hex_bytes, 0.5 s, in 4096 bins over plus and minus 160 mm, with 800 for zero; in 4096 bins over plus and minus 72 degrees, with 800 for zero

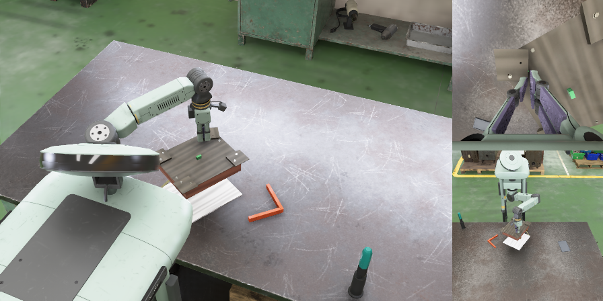R -97 1236 1383, 1 100 4, 14 4 -99, 9. Base. Camera 1448, -1 69 73, 100 1 0

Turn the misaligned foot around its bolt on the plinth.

8007F77648048007FFBFF800800800
